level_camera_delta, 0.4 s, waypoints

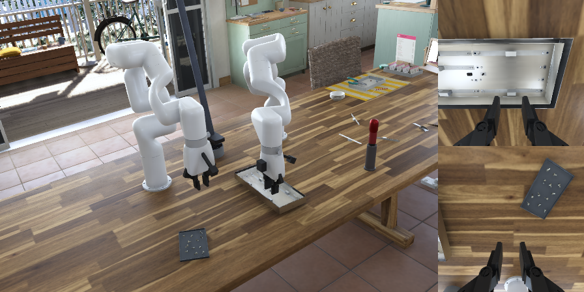R -127 749 1197, 0 100 0, -83 0 -55, 27. L 126 842 1279, -2 100 -1, 49 0 -87, 35. Camera 920, -4 46 89, 100 8 0

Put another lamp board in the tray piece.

R500500500 L594460604504533507499
